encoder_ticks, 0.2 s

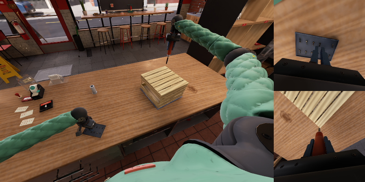R joints 79 60 -68 71 -99 100 -145, 876 -650 1136, 0 0 -100, 44 90 0, 31. L joints 49 51 -82 124 56 -84 37, 542 179 794, 0 0 -100, 58 82 0, 9. Torso joints 763. Base. Head -21 46. Camera 139 -32 1522, 64 -25 -72, -36 -93 0
2952,2727,1274,2854,917,3181,401,31,2610,2632,1120,3454,2681,1093,2470,9,763,0,0,2048,1806,2571

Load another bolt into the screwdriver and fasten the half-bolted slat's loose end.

2948,2729,1274,2860,918,3178,404,21,2610,2632,1120,3454,2681,1093,2470,10,763,0,0,2048,1807,2571
